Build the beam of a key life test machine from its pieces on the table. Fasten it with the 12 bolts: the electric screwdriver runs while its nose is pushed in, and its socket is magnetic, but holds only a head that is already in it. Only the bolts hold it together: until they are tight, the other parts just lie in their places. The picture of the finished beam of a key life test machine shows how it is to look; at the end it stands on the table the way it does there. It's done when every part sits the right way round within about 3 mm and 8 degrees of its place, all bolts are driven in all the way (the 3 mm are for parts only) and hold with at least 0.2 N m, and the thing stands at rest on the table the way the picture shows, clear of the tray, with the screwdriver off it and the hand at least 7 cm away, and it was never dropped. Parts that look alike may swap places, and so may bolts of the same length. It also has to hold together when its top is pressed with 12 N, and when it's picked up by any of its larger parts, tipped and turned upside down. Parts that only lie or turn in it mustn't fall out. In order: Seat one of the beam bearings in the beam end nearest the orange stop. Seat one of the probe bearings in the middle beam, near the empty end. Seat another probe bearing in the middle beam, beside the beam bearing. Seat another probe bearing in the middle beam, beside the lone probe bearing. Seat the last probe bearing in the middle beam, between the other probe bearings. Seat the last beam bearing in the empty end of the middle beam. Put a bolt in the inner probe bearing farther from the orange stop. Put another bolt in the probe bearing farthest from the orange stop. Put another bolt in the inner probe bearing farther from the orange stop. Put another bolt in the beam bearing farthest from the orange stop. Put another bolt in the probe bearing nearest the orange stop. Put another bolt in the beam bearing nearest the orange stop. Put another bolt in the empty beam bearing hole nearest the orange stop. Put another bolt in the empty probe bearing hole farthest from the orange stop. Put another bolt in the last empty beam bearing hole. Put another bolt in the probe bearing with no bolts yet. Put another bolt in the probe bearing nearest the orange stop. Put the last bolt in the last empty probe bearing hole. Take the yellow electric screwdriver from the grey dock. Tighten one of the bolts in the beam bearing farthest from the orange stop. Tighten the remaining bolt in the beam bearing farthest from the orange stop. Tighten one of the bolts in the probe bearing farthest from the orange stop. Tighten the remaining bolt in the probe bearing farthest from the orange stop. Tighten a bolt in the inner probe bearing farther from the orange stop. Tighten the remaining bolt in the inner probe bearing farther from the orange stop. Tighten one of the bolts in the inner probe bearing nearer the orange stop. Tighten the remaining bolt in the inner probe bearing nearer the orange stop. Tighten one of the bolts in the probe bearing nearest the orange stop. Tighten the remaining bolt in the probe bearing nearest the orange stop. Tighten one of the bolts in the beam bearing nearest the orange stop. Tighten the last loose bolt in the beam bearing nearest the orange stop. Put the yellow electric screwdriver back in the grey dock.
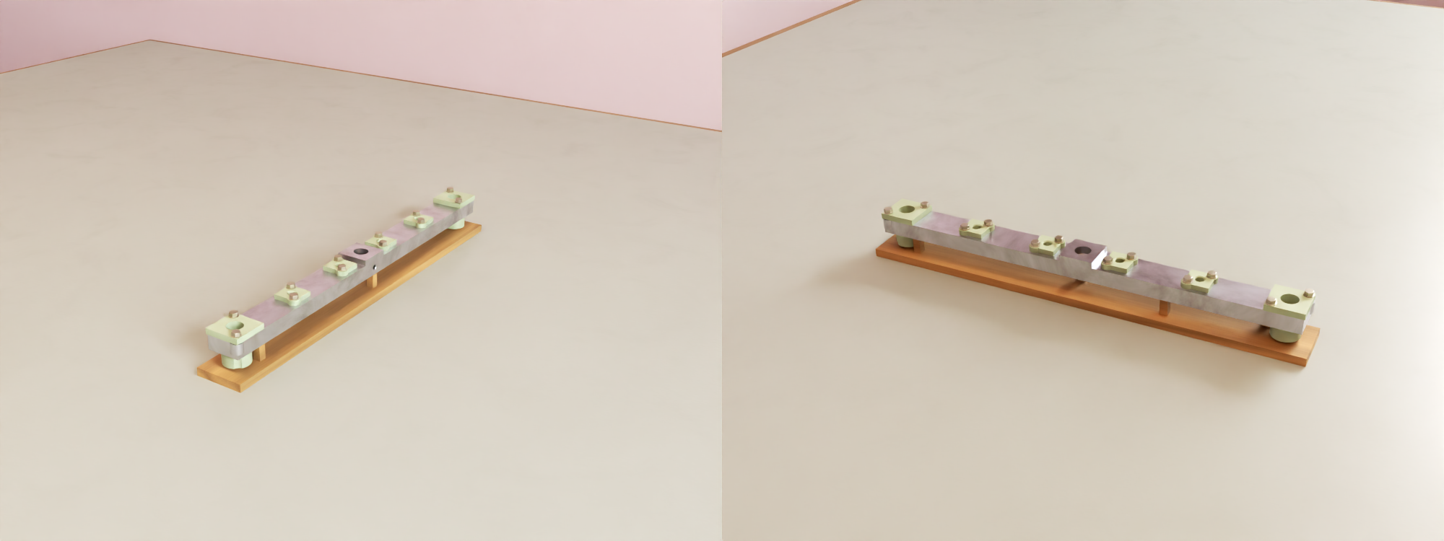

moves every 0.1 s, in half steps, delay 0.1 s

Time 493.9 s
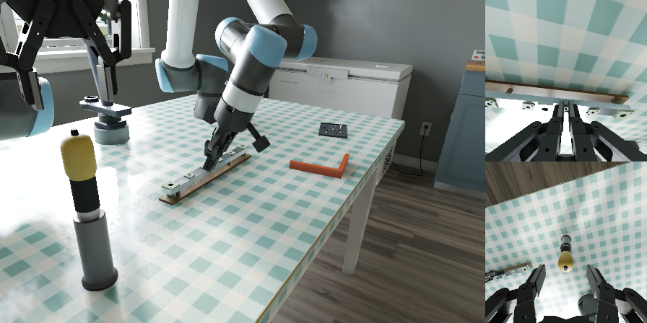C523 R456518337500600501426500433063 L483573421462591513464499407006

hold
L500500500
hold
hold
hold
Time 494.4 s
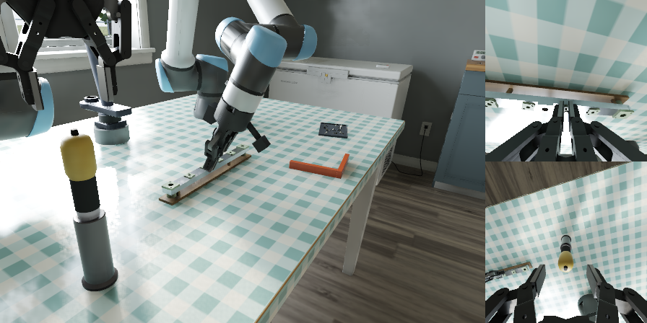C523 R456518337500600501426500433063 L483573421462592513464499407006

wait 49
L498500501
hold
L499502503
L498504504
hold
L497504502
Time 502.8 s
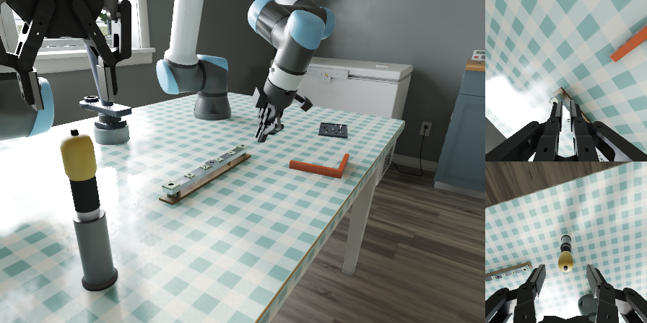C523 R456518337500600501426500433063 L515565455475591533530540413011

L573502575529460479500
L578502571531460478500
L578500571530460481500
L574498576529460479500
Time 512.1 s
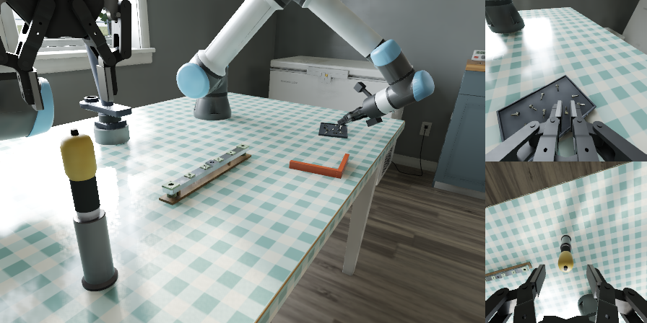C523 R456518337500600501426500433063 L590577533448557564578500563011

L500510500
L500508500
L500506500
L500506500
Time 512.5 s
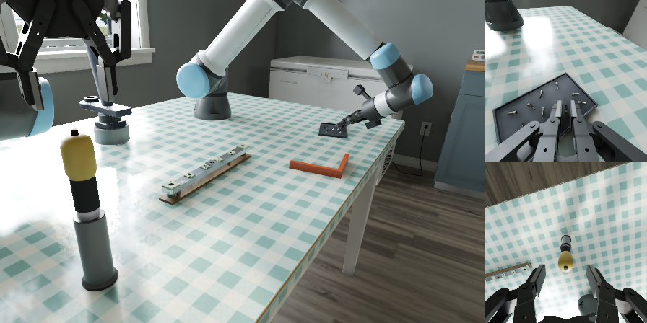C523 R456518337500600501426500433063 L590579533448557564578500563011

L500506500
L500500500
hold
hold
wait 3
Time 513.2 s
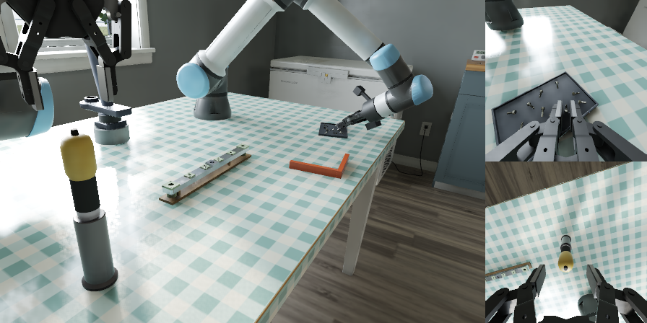C523 R456518337500600501426500433063 L590579533448557564578500563011

L498500501500500500489
hold
hold
hold
hold
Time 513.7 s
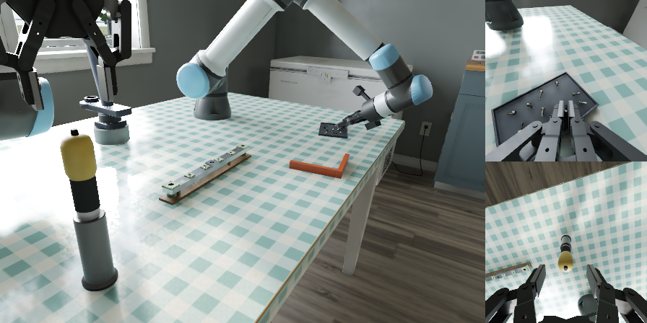C523 R456518337500600501426500433063 L590579533448557564578500563006

L500496500
L500492500
L501486502
L499484503
hold
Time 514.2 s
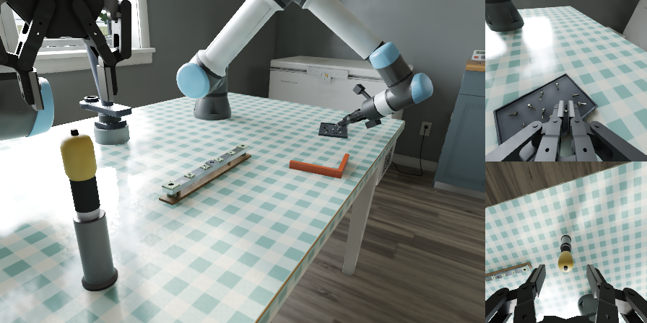C523 R456518337500600501426500433063 L590578533449557564578500563006

hold
L500500500
hold
hold
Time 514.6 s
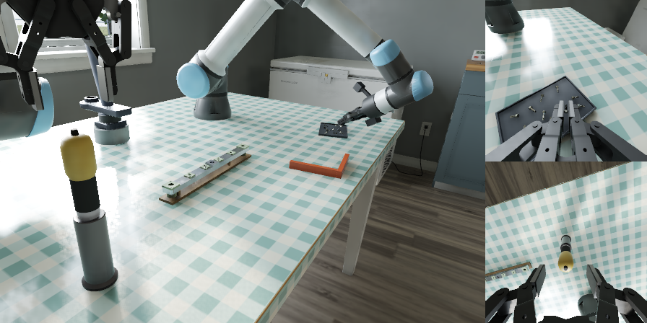C523 R456518337500600501426500433063 L590576533448557564578500563006

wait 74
L499496498
L501488497
L499478494
L492466491498502501500
L483458485495506503500
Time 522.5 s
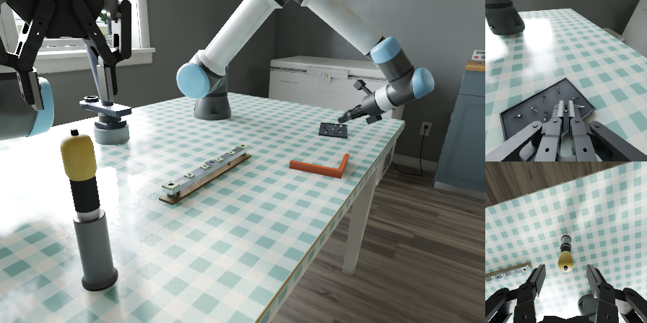C523 R456518337500600501426500433063 L590574533449557564578500563006

L469464465490512506500
L453478447485522510500
L441488436480530513500
L435492430475534516500
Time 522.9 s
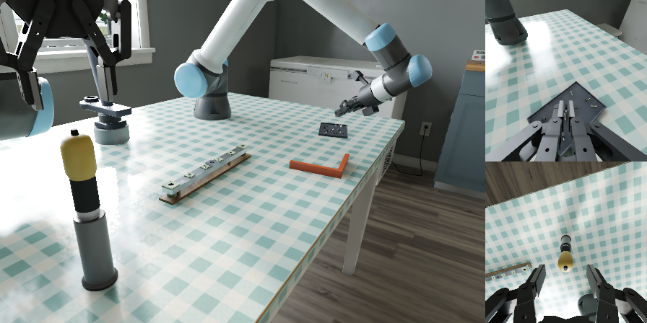C523 R456518337500600501426500433063 L583567525452560564583508554006

L431496428472534515500
L430500426472534515500
L431498428473534517500
L432494429473534517500
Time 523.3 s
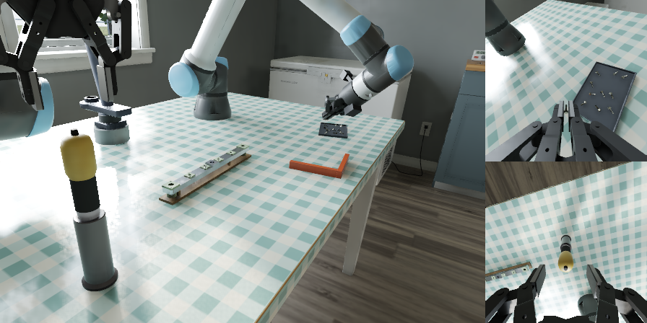C523 R456518337500600501426500433063 L568566509462567563593526527006

L433492427472534515500
L433494424470534516500
L433494424473534517500
L431496423473534517500
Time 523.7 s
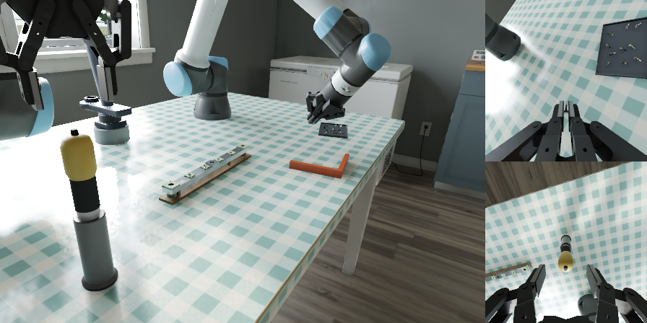C523 R456518337500600501426500433063 L553564493470576558591540495006

L431498423472534515500
L432498422473534517500
L434496421473534517500
L434496421471532518500
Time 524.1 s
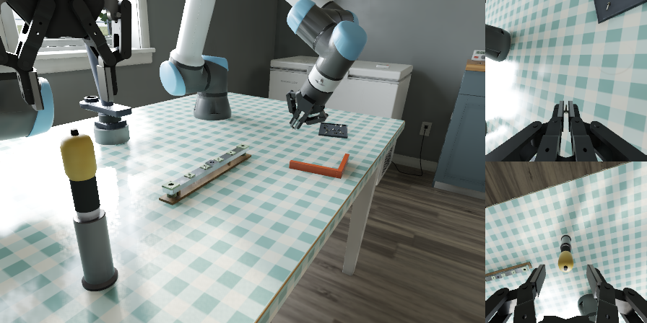C523 R456518337500600501426500433063 L537564476475583550580547462006

L434494421471532518500
L432494422473534517500
L431496420472534515500
L428498420470534516500
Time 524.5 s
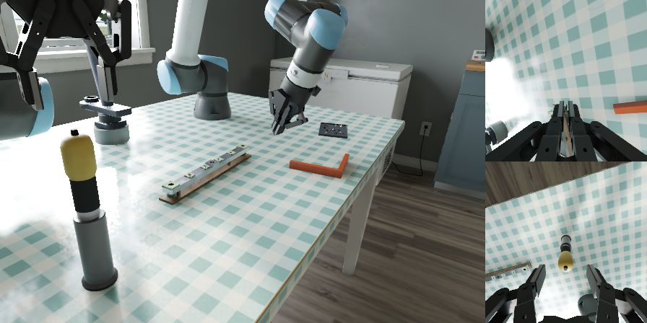C523 R456518337500600501426500433063 L522562458476589539560545434006

L426500424473534517500
L424500425473534517500
L427498425471534518500
L432496425471534518500
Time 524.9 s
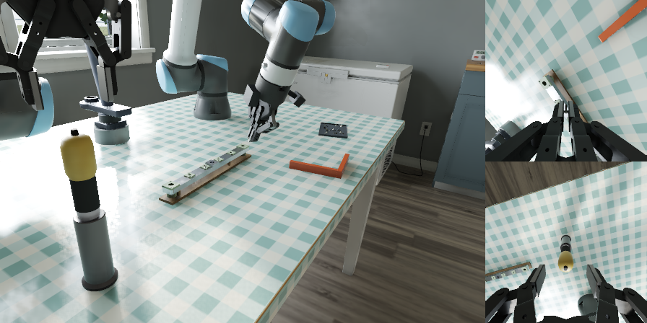C523 R456518337500600501426500433063 L506562441474593527533535413006

L434494428473534517500
L433492427473534517500
L432496425471532518500
L435502427473532517500
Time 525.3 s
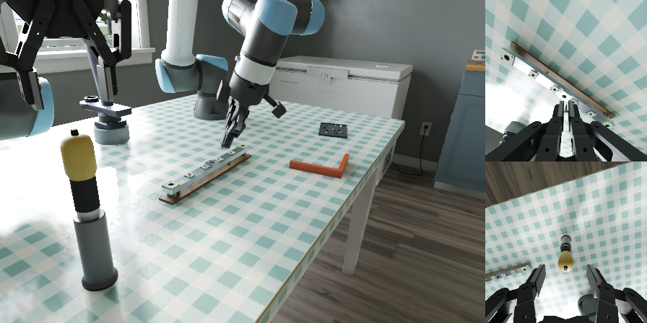C523 R456518337500600500426500433063 L490560425468593516504519402006

L446508440478526514500
L460514455483518511500
L476524473491510508500
L491530486
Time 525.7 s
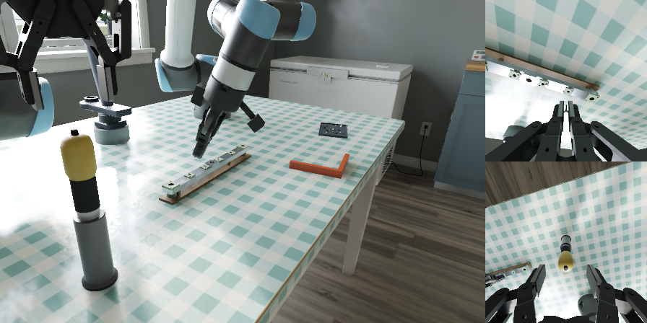C523 R456518337500600500426500433063 L478562412461592509482502402006

L498532497
L500526500
L501516502
L501508502499500498500
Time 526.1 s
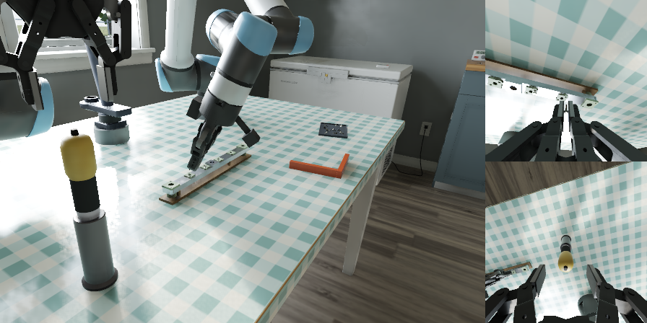C523 R456518337500600501426500433063 L476568410460591508481500402006

L500504500
hold
hold
hold
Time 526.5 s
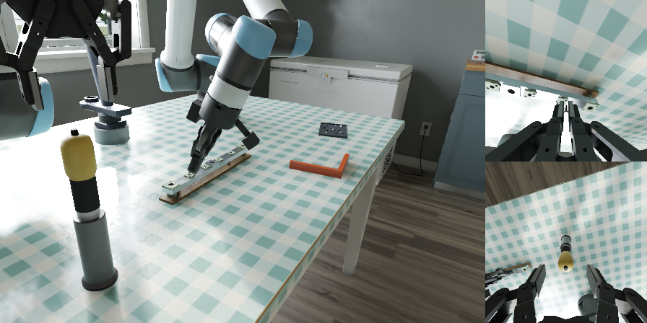C523 R456518337500600501426500433063 L476569410460592508481500402006

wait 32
L500504500
L501508502
L501508502
L502506499
L500504500
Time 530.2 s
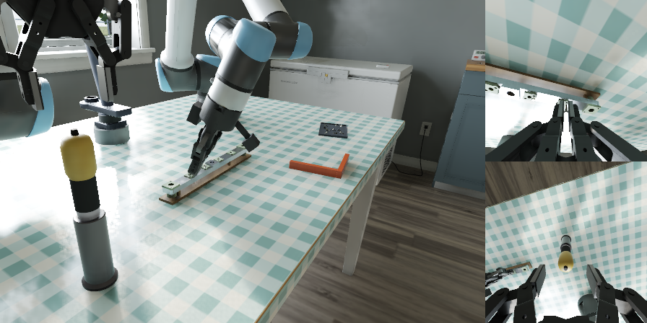C523 R456518337500600501426500433063 L476570411460591508481500402006

L500504500
L499504498
L497504499
L498504501
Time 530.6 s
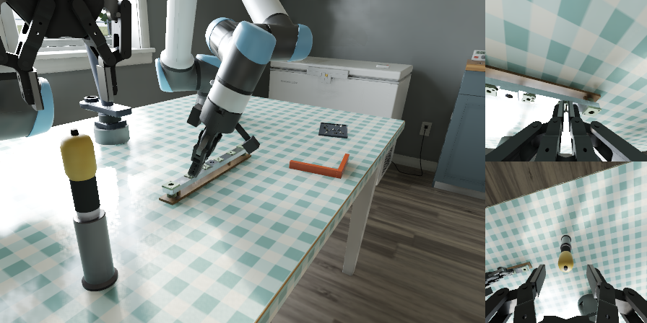C523 R456518337500600501426500433063 L476572410460591508481500402006

L500504500
L501506502
hold
L500504500
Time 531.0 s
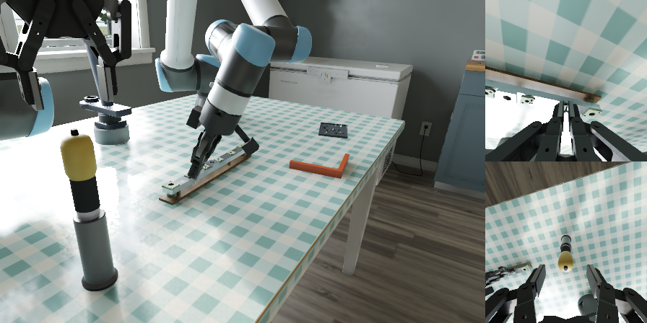C523 R456518337500600501426500433063 L476573410460592508481500402006

L500504500
L500506500
L500508500
L500500500
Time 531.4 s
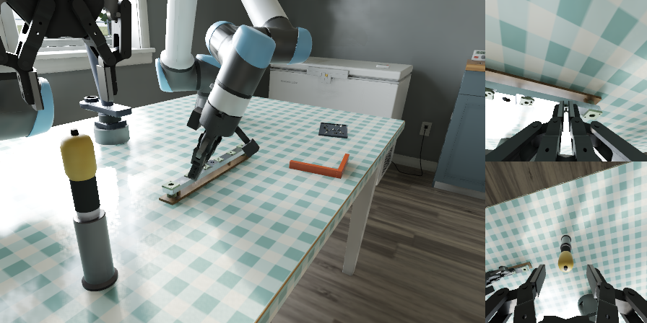C523 R456518337500600501426500433063 L476573410460591508481500402006

hold
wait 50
L498502501
L498504501
L499504498
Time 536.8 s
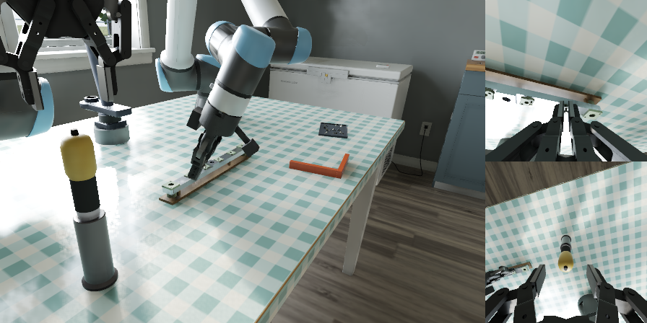C523 R456518337500600501426500433063 L476573410460592508481500402006

hold
hold
L502504499
hold
hold
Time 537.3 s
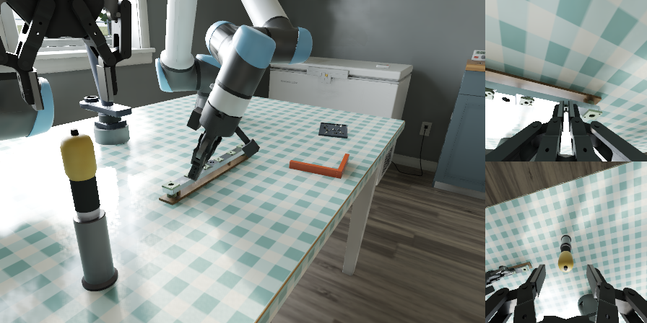C523 R456518337500600501426500433063 L476573410460591508481500402006

L500504500
L498504501
hold
L499504498
L499502498
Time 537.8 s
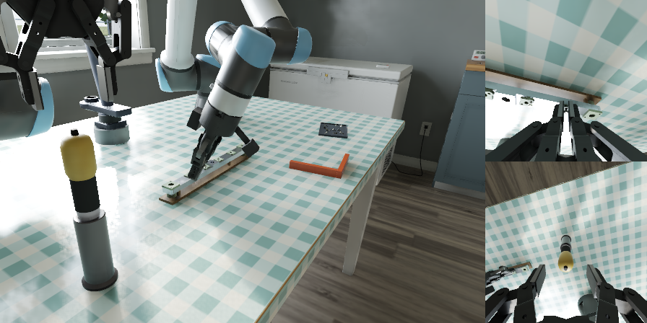C523 R456518337500600501426500433063 L476573410460591508481500402006

hold
hold
L500502500500500500515
L500502500500500500505
L500502500
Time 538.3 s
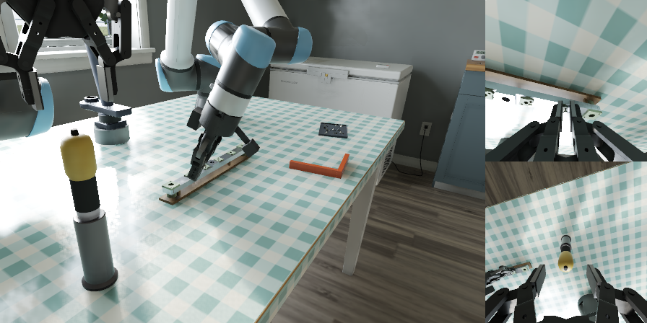C523 R456518337500600501426500433063 L476573410460592508481500402022

hold
hold
L500498500
L500492500
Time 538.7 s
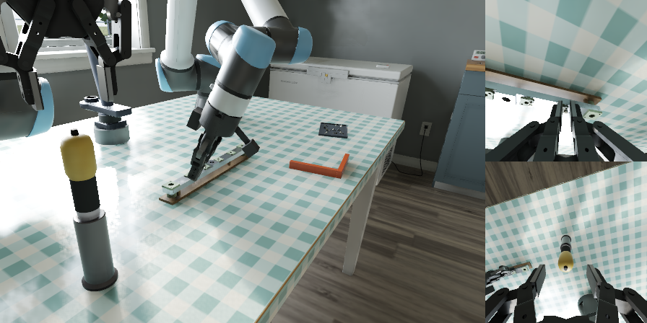C523 R456518337500600501426500433063 L476573410460591508481501402011

L500480500
L501468502500498500500
L510466512506488501500
L523470526511474503500
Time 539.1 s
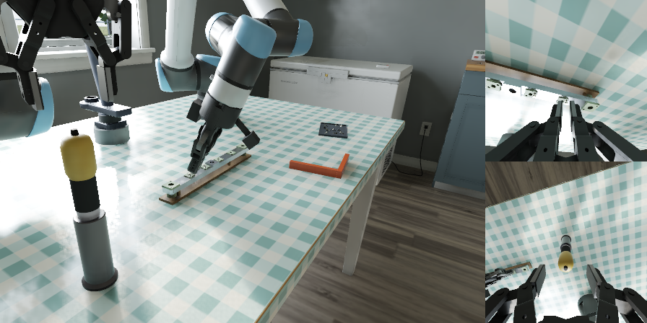C523 R456518337500600501426500433063 L476568411460591508483501402011

L539480544518458503500
L552490560524444504500
L559500567527436505500
L560504569529436505500
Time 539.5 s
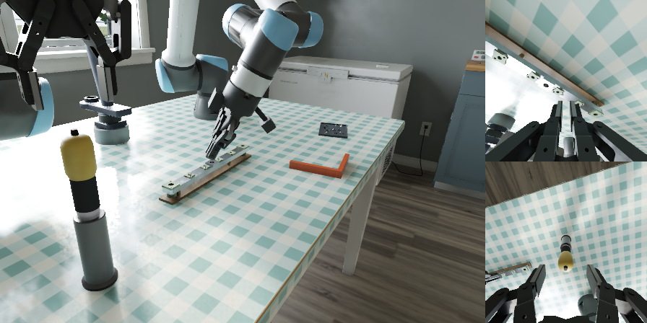C523 R456518337500600501426500433063 L486564422455589506518515403011

L561504570532436506500
L560502569532436506500
L561500568531436509500
L560500566531438509500
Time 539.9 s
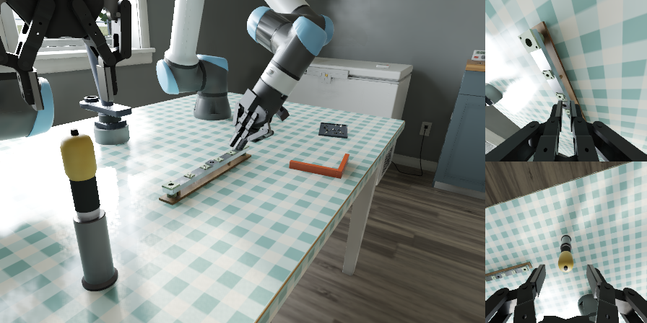C523 R456518337500600501426500433063 L501565439448585501564540434011

L561498568531438509500
L564496571532438510500
L561496570534438512500
L558500570534438512500
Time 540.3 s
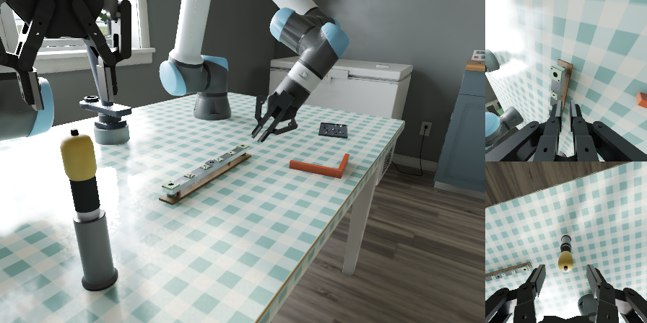C523 R456518337500600501426500433063 L513565453443582495580555476011

L560502569532440513500
L561502568533440515500
L563502567534440516500
L562500569535440518500
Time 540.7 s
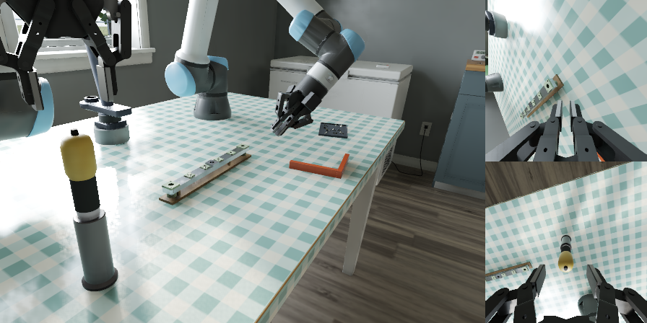C523 R456518337500600501426500433063 L528565470438577485569563535011

L562500569533440519500
L561500568533442522500
L560502569534442524500
L560502569534442524500
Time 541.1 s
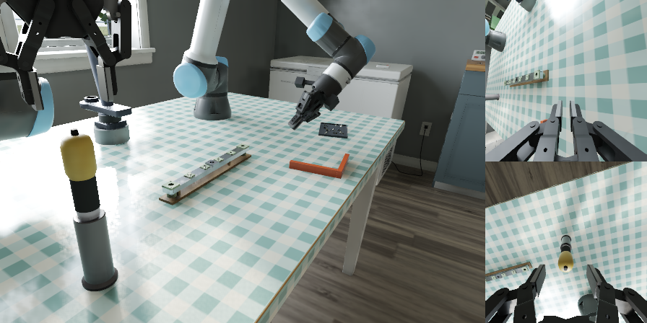C523 R456518337500600501426500433063 L540565483435572475538559571011

L562500565532444525500
L565498566531444527500
L567498569530442529500
L565498570531444530500
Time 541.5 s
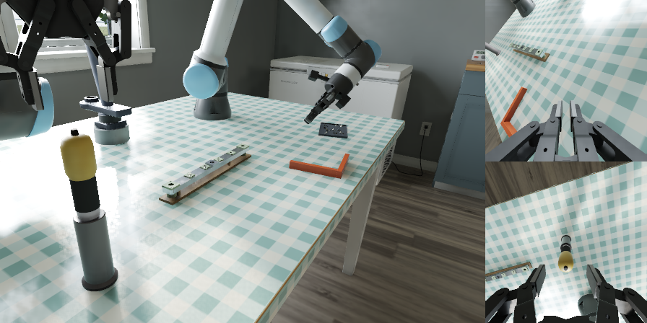C523 R456518337500600501426500433063 L554565499435566462490542590011

L564500568530446533500
L561504568527446532500
L555510562524452530500
L547518553520460528500
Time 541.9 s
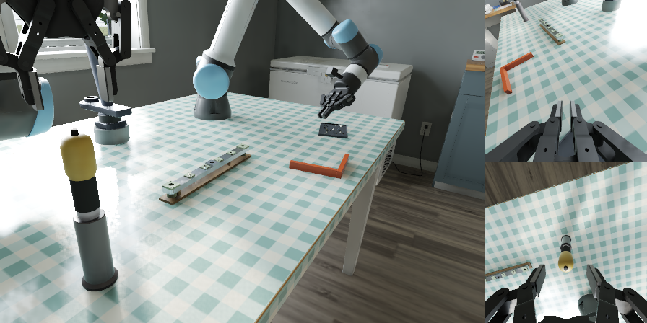C523 R456518337500600501426500433063 L568565514439560448445514582011

L530528536513474518500
L515536517507488507500
L506536506502496503500
L501534502
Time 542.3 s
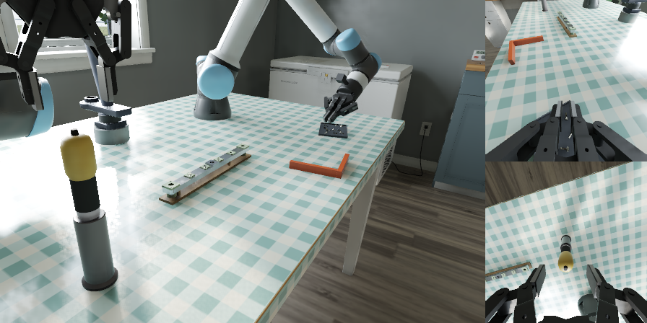C523 R456518337500600501426500433063 L574571521441557443431500572011

L502522499
L502510499
hold
hold
